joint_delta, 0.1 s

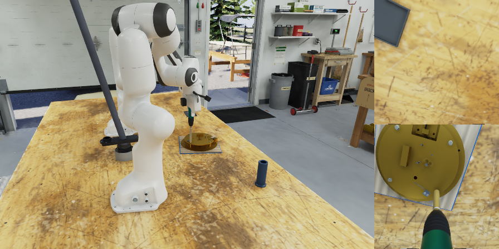R joints 26 -6 24 146 2 39 48, 355 -17 212, 3 0 -100, 0 -100 0, 29. L joints 5 -3 -9 150 -1 33 17, 488 391 169, 0 0 -100, 34 -94 0, 60. Camera -75 -1236 654, 29 88 -37, 95 -32 0

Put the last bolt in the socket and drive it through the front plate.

R500502501505498491502472
